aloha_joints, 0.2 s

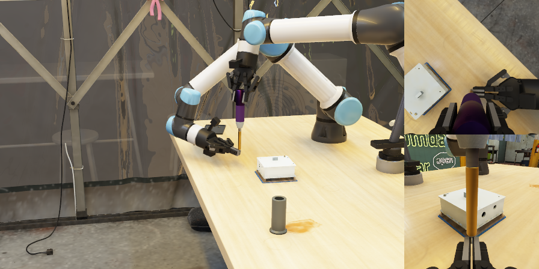R joints -2 48 80 53 47 11, 546 -136 63, -69 70 -20, 71 70 0, 2. L joints 44 30 65 96 107 89, 529 -116 271, 22 20 -96, 71 -70 1, 32. Camera 979 1712 656, -16 -95 -27, -99 17 -1
[0.763, 0.524, 1.129, 1.675, 1.868, 1.553, 0.37, -0.027, 0.835, 1.400, 0.930, 0.824, 0.184, 0.02]

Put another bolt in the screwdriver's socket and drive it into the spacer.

[0.767, 0.527, 1.123, 1.667, 1.871, 1.557, 0.26, -0.027, 0.836, 1.398, 0.926, 0.824, 0.182, 0.00]
